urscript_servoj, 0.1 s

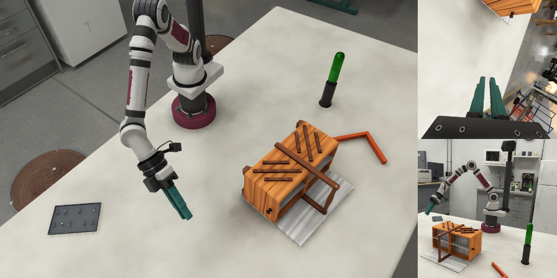R joints 65 32 104 56 44 -43, 330 -387 167, 67 -11 -74, 74 8 66, 10. Camera 645 -603 921, -44 45 -78, 77 64 -6
servoj([1.1358, 0.5590, 1.8232, 0.9861, 0.7609, -0.7465])
rq_move(223)

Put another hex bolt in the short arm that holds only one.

servoj([1.2185, 0.6046, 1.7593, 0.9377, 0.7429, -0.8724])
